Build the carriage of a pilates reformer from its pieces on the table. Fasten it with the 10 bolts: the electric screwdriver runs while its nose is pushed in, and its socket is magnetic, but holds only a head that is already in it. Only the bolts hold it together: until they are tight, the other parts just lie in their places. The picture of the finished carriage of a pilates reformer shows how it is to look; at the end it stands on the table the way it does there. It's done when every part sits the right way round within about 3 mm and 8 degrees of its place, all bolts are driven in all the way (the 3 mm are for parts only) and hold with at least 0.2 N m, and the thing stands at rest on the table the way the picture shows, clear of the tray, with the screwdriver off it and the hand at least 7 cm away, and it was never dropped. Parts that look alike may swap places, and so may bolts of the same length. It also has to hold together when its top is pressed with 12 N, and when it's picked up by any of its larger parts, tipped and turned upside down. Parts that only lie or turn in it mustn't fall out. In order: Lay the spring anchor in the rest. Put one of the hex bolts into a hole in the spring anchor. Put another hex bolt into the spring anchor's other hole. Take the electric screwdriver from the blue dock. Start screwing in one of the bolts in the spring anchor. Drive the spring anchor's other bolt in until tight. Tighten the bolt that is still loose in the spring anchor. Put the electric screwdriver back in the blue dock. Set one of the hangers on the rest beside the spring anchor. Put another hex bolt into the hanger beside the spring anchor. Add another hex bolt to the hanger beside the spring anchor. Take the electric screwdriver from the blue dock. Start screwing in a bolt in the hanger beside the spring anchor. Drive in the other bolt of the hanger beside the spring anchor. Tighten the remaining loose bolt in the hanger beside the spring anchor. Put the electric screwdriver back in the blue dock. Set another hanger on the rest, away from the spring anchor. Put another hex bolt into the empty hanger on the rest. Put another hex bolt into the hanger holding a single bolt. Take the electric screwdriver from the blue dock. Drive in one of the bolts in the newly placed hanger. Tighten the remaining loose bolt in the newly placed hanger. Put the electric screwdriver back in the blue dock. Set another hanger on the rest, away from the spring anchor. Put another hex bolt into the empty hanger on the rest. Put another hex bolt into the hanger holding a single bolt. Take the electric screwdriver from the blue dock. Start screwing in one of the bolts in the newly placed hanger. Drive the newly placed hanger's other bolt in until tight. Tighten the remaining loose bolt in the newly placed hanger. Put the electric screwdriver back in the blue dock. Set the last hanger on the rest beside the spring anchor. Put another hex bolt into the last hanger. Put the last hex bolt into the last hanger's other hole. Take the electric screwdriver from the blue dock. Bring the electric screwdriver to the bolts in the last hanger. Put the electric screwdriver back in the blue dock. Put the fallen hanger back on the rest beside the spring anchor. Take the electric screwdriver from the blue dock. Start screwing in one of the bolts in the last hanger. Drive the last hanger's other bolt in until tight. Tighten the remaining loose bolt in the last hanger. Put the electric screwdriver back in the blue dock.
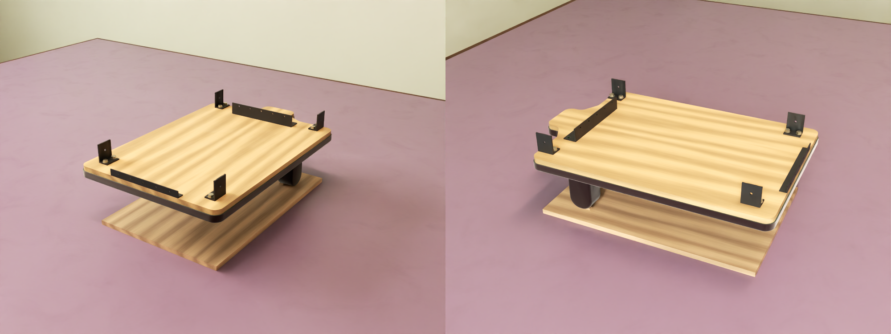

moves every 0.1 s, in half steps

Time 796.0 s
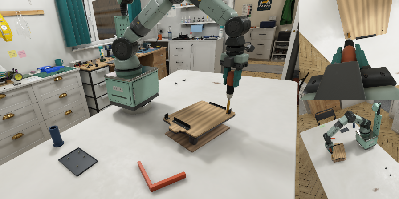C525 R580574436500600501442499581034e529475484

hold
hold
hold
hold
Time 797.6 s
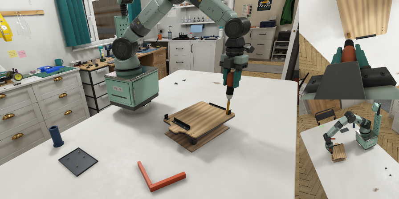C525 R580575436500600501442499581034e529476484

R500494500
hold
hold
hold
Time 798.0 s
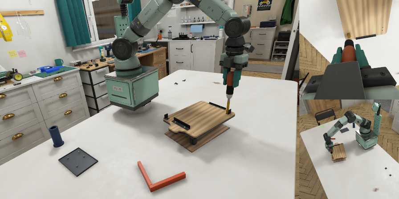C525 R580575436500600501442499581034e529475484

hold
hold
hold
hold
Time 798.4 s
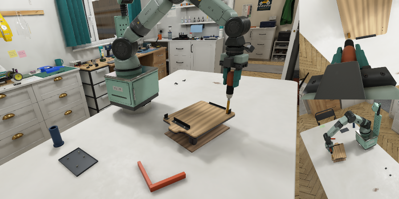C525 R580575436499600501442499581034e529475484

hold
hold
hold
hold
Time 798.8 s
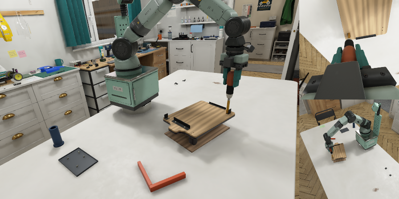C525 R580575436499600501442499581034e529475484

hold
hold
hold
hold
